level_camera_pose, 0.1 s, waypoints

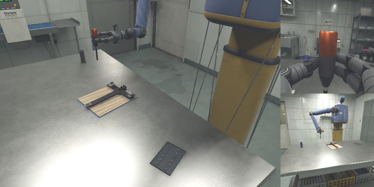R -294 369 1244, -85 0 -52, -52 0 85, 29, tips 0 -27 176, 15 24 178, -15 25 178. Base. Camera 669, 0 54 84, 100 0 0
R427592561415500448448500585029t500500500i500500500m500500500 B500500500

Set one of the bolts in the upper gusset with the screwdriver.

R427592561415499448448500585014t500519493i500484495m500483495 B500501500
